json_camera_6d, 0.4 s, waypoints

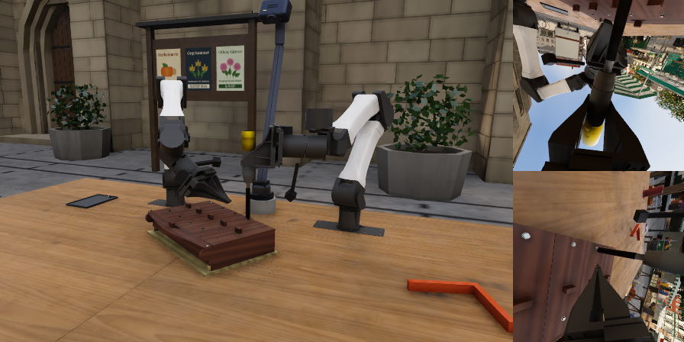R -78 74 954, 70 68 -22, 59 -73 -35, 2. L -26 -22 919, -100 -4 9, -9 19 -98, 29. Camera 368, 1 -98 -19
{"right": {"position": [-0.078, 0.074, 0.954], "rotation": [0.392, -0.113, 0.913, 0.594, -0.727, -0.345], "gripper": 0.002}, "left": {"position": [-0.026, -0.022, 0.919], "rotation": [-0.020, 0.980, 0.196, -0.091, 0.193, -0.977], "gripper": 0.029}}

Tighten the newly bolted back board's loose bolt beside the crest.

{"right": {"position": [-0.078, 0.074, 0.953], "rotation": [0.393, -0.114, 0.912, 0.594, -0.726, -0.347], "gripper": 0.000}, "left": {"position": [-0.026, -0.037, 0.915], "rotation": [-0.063, 0.987, 0.146, -0.086, 0.141, -0.986], "gripper": 0.024}}
